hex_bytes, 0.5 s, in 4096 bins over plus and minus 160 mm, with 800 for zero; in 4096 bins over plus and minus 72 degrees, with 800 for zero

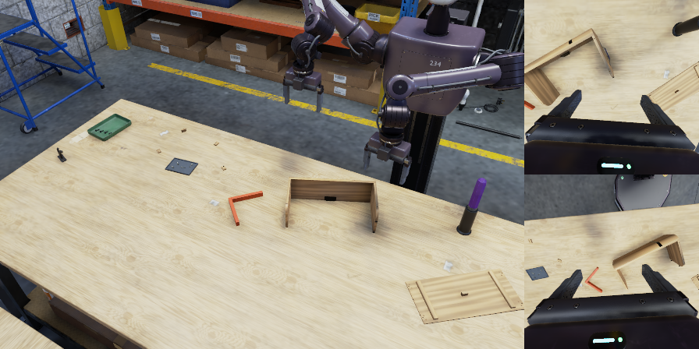R 105 837 1329, 1 100 0, 87 -1 -50, 110. L 336 916 1051, -1 100 0, 80 0 -60, 109. Base. Camera 1189, -3 65 76, 100 4 0

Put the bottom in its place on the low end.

7FD80480080080080000071DC4BA99800805BBA813800800800
